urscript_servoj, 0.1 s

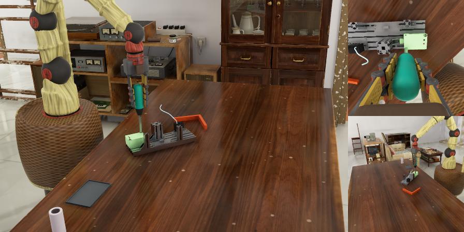R joints 10 -8 26 111 0 51 38, 452 -77 203, -1 0 -100, -75 -67 0, 36. Torso joints 117. Base. Camera 1085 -1554 809, -29 87 -39, 95 29 -4
servoj([0.1824, -0.1315, 0.4486, 1.9324, -0.0051, 0.8950, 0.6584])
rq_move(186)
set_torso([0.117])
set_base([0.000, 0.000, 0.0000])

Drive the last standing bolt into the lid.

servoj([0.1834, -0.1281, 0.4527, 1.9340, -0.0023, 0.8886, 0.6551])
rq_move(205)
